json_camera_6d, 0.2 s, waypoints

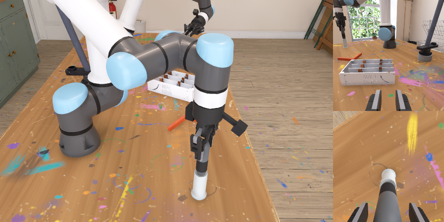R 100 95 711, 0 81 58, -51 50 -70, 56. L 128 -442 1523, -50 66 -56, -86 -29 42, 20. Camera 1437, 0 -83 -56
{"right": {"position": [0.100, 0.095, 0.711], "rotation": [0.860, 0.299, -0.414, -0.510, 0.499, -0.700], "gripper": 0.056}, "left": {"position": [0.128, -0.442, 1.523], "rotation": [-0.120, -0.689, -0.714, -0.859, -0.289, 0.423], "gripper": 0.020}}

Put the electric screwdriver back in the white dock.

{"right": {"position": [0.101, 0.066, 0.692], "rotation": [0.860, 0.300, -0.413, -0.510, 0.499, -0.700], "gripper": 0.056}, "left": {"position": [0.128, -0.442, 1.523], "rotation": [-0.120, -0.689, -0.714, -0.859, -0.288, 0.423], "gripper": 0.020}}
